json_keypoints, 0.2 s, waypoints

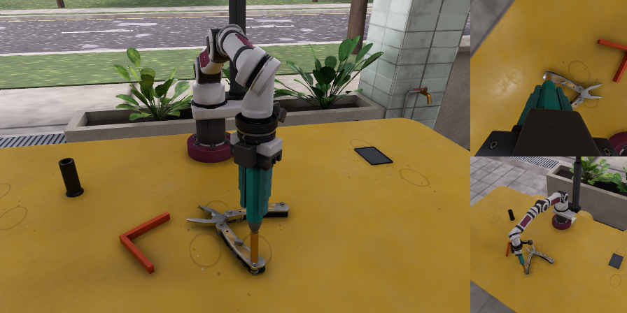R 560 22 177, 2 -1 -100, -75 -67 -1, 30. Camera 1041 -95 548, -87 15 -48, 17 99 0
{"arm": {"points": [557.9, 23.0, 297.4, 578.9, 38.8, 177.7, 541.5, 5.4, 177.2]}}

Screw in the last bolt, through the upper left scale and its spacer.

{"arm": {"points": [558.0, 23.3, 293.4, 567.7, 28.8, 173.5, 552.7, 15.5, 173.3]}}
